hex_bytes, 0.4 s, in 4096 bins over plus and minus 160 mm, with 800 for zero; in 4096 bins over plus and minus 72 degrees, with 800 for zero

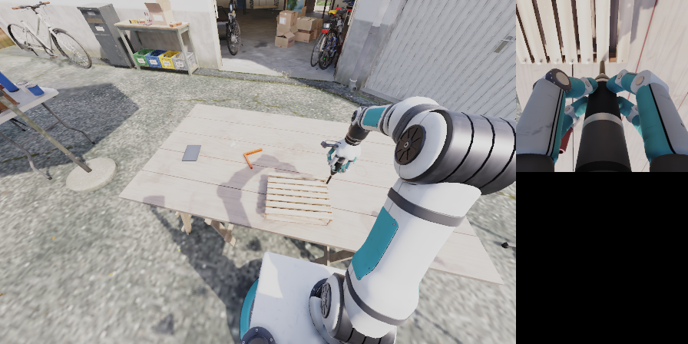R 361 597 513, -4 100 -1, 87 4 50, 29, tips 0 -22 145, 22 -7 145, 14 18 145, -13 17 144, -21 -7 145. Base. Head 13 51. Camera 1577, 0 78 63, 100 0 0

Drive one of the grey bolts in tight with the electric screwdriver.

81681B801800800800E94800800800800800800800800800800800800800800800800800800800800
